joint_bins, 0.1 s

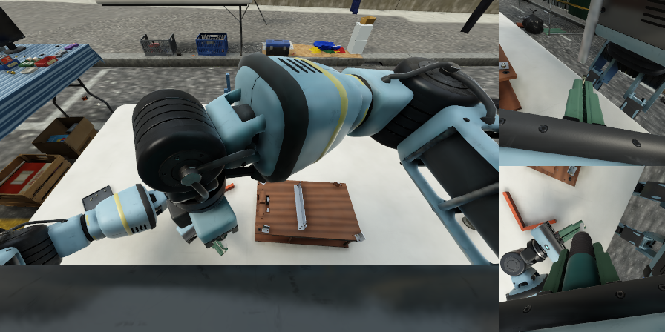R joints 114 1 -82 115 -83 96 -5, 274 61 289, 1 -1 -100, -86 -50 0, 32. L joints 60 39 -75 93 135 -79 76, 276 73 100, -70 -70 -16, -71 71 0, 2. Torso joints 460. Base. Camera 156 0 610, 62 0 -78, 0 -100 0

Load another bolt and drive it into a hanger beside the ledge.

128 127 128 128 128 128 129 0 128 128 128 128 128 128 128 8 128 128 128 128
